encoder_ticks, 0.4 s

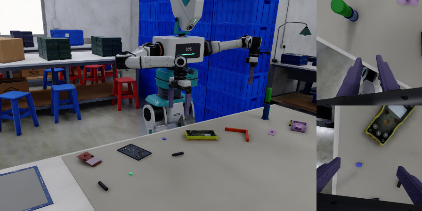R joints 81 59 -80 110 -93 94 -40, 429 -281 937, 0 0 -100, 100 -1 0, 128. L joints 113 68 -102 113 -79 94 -97, 404 325 1016, 0 -1 -100, 63 -78 1, 32. Torso joints 375. Base. Camera 1523 -1146 1401, -79 53 -31, 55 83 3
2971,2724,1141,3302,987,3116,1596,128,3328,2821,883,3330,1150,3121,949,32,375,0,0,2048

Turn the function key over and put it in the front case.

2972,2724,1141,3302,987,3116,1597,128,3261,2947,853,3302,1061,3072,937,32,375,0,0,2048
